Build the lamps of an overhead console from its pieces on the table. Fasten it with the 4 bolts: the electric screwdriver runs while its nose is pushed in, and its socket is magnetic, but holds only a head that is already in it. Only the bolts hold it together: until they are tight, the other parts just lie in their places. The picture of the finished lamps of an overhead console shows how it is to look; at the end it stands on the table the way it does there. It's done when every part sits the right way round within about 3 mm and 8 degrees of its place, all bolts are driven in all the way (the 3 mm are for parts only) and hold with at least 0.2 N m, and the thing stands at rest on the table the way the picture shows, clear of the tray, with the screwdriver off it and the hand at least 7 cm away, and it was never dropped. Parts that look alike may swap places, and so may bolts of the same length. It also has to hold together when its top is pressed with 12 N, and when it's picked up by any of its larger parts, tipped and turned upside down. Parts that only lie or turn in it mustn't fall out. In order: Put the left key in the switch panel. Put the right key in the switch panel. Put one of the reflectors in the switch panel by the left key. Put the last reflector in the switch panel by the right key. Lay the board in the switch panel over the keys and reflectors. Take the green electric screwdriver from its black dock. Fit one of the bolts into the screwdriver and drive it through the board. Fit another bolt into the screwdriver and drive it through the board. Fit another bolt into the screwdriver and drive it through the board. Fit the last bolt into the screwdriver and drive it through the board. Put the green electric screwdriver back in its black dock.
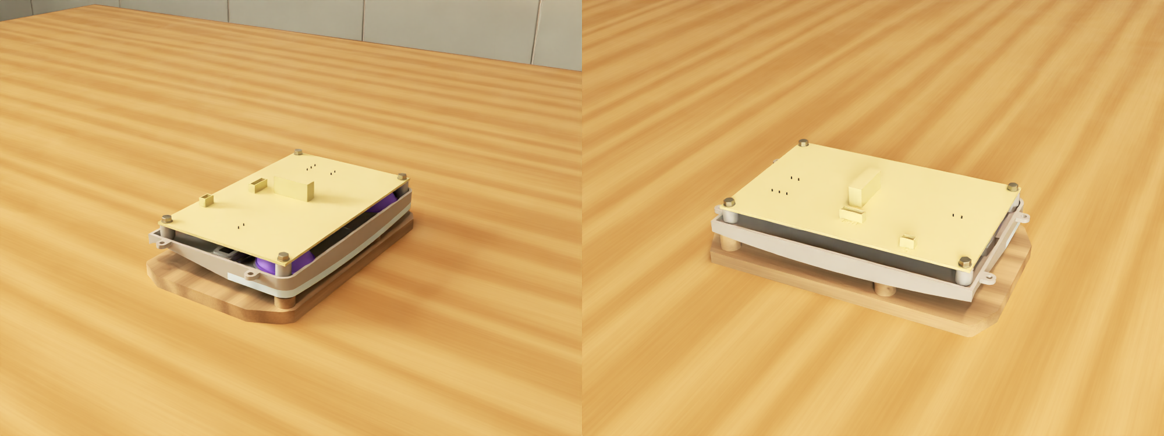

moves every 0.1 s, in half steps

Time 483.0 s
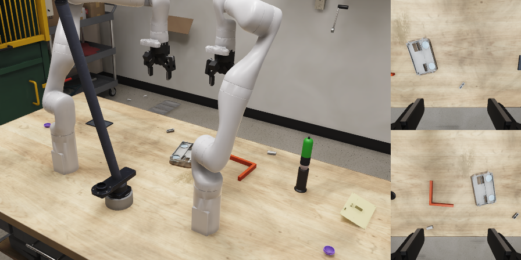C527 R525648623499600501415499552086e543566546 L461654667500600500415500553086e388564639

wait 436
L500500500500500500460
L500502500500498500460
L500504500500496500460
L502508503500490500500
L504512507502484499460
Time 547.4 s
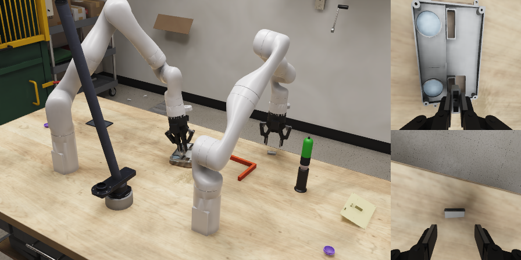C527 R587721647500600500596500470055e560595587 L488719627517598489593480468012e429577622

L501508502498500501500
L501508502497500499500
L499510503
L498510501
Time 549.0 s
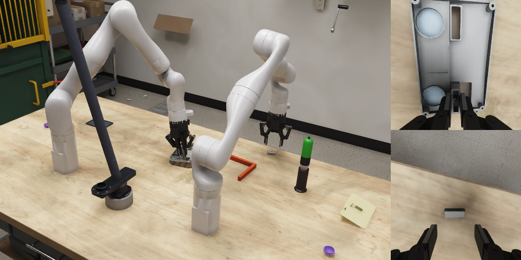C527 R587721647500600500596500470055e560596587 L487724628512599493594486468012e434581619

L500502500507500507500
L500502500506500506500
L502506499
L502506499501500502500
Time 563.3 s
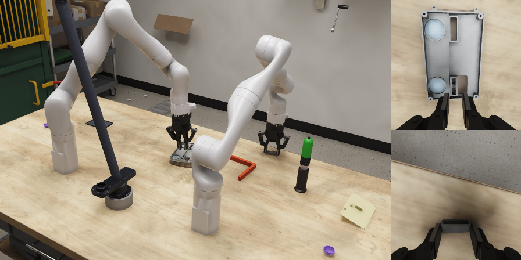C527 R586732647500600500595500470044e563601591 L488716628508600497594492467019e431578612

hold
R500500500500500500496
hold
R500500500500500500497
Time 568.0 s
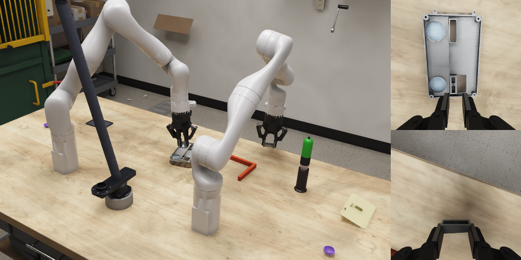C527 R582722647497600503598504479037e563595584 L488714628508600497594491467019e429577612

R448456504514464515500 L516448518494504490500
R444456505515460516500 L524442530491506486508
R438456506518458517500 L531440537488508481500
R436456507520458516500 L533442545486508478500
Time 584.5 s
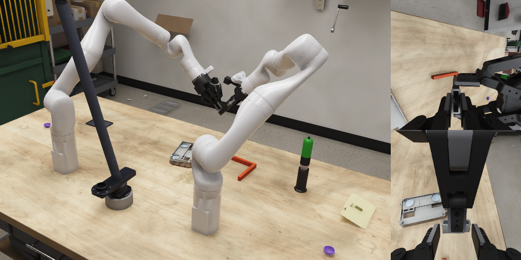C527 R531684653445577534553499585056e582593554 L527682656559571462560429462012e421582654

hold
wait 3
R502498499 L498498501
R504496500
R508490497 L493496504501500502500
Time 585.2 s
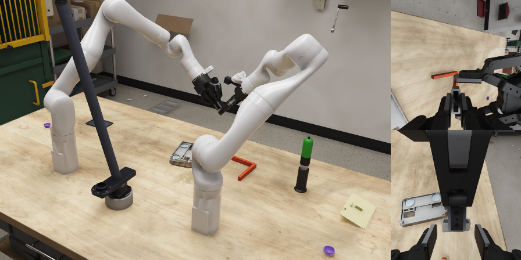C527 R531684653445577534553499585055e582593554 L527682656559571462560429462012e421582654

R512484492 L486494504502500503500
R520476483497504499500 L477498505504498507500
R528472470494508502500 L469510503506494513500
R534472457489514502500 L458526498508492521500
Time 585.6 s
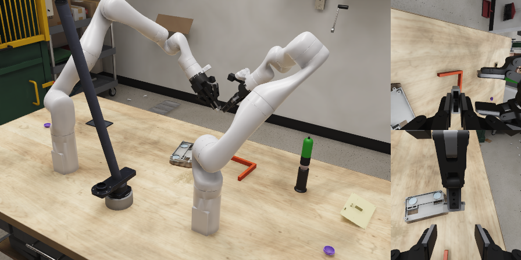C527 R535679650447577534555501583055e581590549 L522682657556575465564434462012e419580651

R539478442482520505503 L451540493514492526500
R542484428475528506500 L445556492518490531500
R546494416471536507495 L444564493520486535500
R543500407468542506500 L444568493520486535500
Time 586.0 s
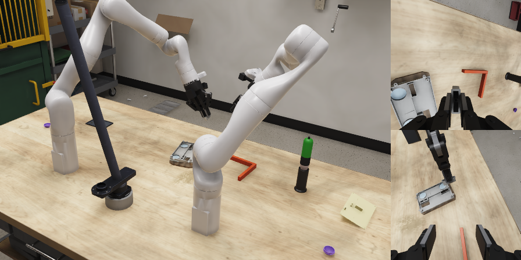C527 R544676635450581532571516569057e574581537 L510693656541589478580454461012e422577640

R542504402467546507500 L446568489521486534500
R543504399467548507500 L451568491520486532500
R545502396465548505500 L459568491521488529500e553522431
R546502397467548504500 L469564496517492523500
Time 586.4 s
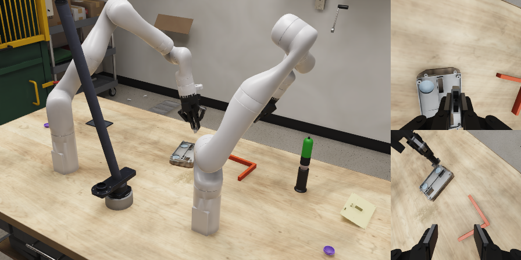C527 R554676613457586528588533533053e561572526 L500708654521598494591478465012e431579627

R547506402469550503500 L478556495511494517500
R544508406469550503500 L485546498506496510500
R543506407471550502500e455482481 L492534498503498505500
R543506407473550503500 L497522499
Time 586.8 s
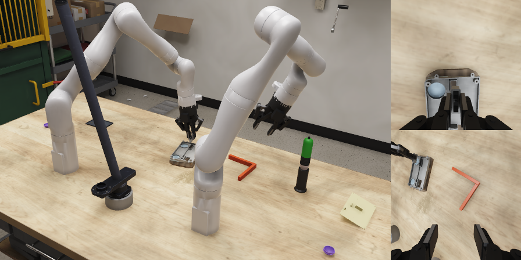C527 R563678592464591523592539490053e549566520 L496718654513599500594488467012e438584623

R543504407472552501500 L499512498
R540510406474552500500
R539520409476550499500
R539530409477550501500
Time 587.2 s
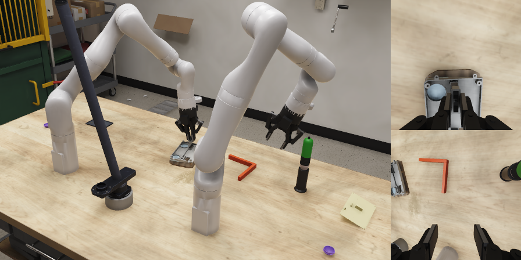C527 R573680571472594518579534449053e540563518 L496719653513599500594488467012e438585623

R536534408478550500500
R540538406479552497500
R542538405481552496500
R543538407481550496500
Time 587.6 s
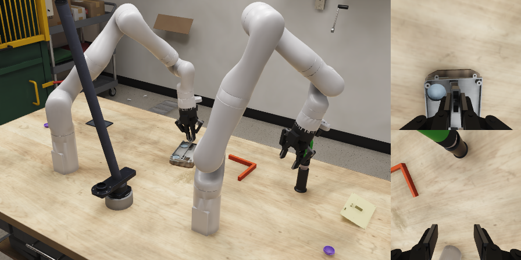C527 R581688551479597514553523418053e540563517 L496719653513599500594488467012e438585623

R543540407482550495500
R543540407484552494500
R540540403485552495500
R539540404485552495500e526512481
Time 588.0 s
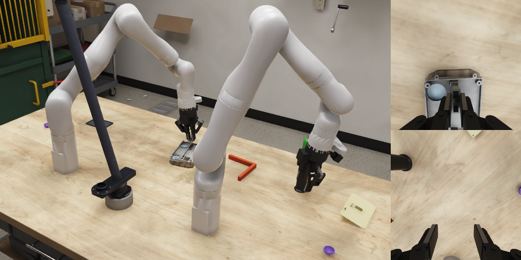C527 R590697530486599509517512402053e544565514 L496719653513599500594488467012e438585623

R540542406486552492500
R541542408487552491500
R544540408487552491500
R542540414490548492500
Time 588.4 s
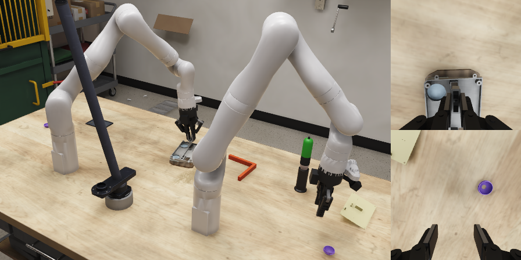C527 R599706510493600504478503403053e551568510 L496719653513599500594488467012e438585623

R536544425492544491500
R530542439493538493500
R523538454494528494500
R517532470495518496500
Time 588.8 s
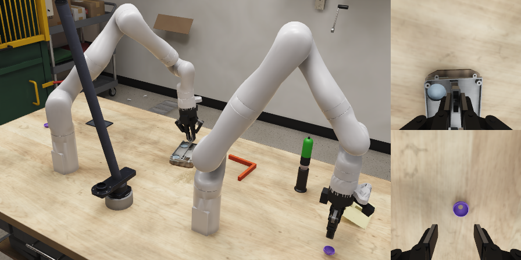C527 R606715496498600501451500413053e559573506 L496719653513599500594488467012e438585623

R508528486498508497500
R502518496
R498512497499502498500
hold
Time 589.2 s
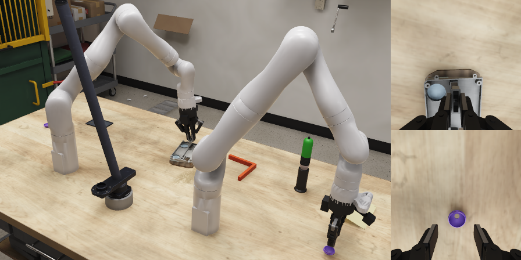C527 R606719494499600500448500415053e562575505 L496719653513599500594488467012e438585623

hold
hold
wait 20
L501502497
L501504497502500499500
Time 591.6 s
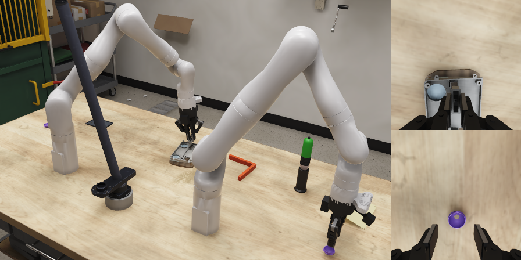C527 R606719494500600500447500415053e562575505 L496719653513599500594488467012e438585623

L501506497
L502508499501500497500
L500508500
L497508499
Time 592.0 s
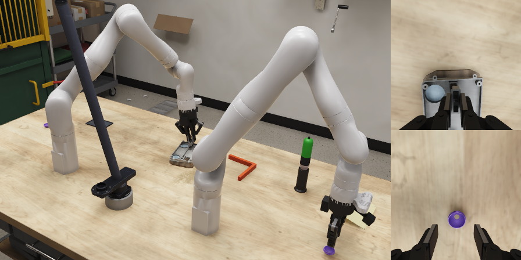C527 R606719494500600500447500415053e562575505 L496721653514599501593487467012e439585623

L499508498
L501508497
L499508498
hold
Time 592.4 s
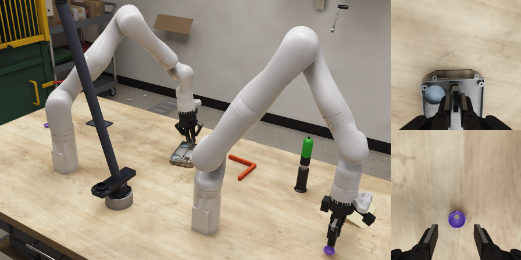C527 R606719494500600500447500415053e562575505 L496722653514599501593487467012e439586623

L497504499
L497504499
L497504499499500503500
L500504500500500504500
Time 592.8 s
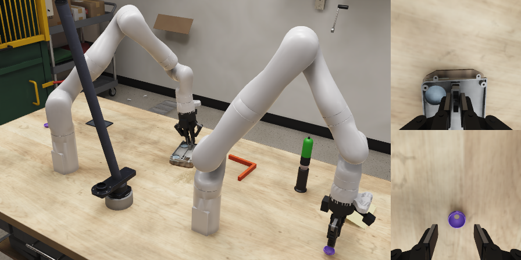C527 R606719494500600500447500415053e562575505 L496723652514599501594488467012e440586623

L502502499500500507500
L501504497499500510500
L500504500499500510500
L500504500499500510500
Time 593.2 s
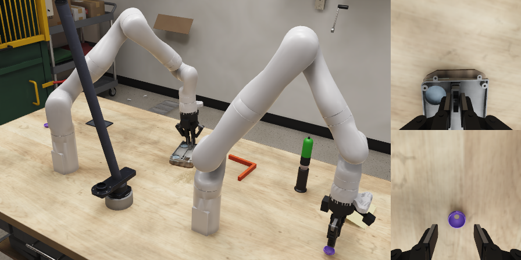C527 R606719494500600500447500415053e562575505 L496724652508600501594493467012e443589622

L500506500499500510500
L502506499501500509500
L502506499
L502504499499500503500
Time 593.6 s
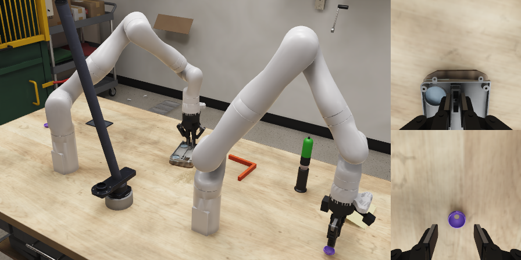C527 R606719494500600500447500415053e562575505 L496725652502600501594499467012e446592620

L503502501
L503502501
hold
L500500500
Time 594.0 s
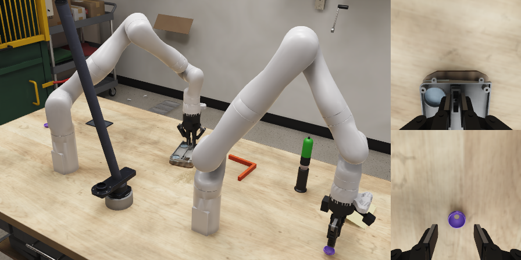C527 R606719494500600500447500415053e562575505 L496726652501600500594499467012e447592621

hold
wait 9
L500500500500500500514
L500500500500500500507
hold
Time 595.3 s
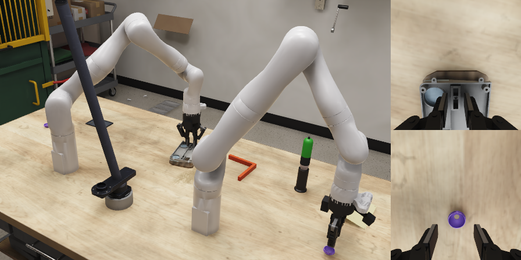C527 R606719494500600500447500415053e562575505 L496725652501600500594499467027e446592621

hold
hold
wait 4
L500496500
L500490500
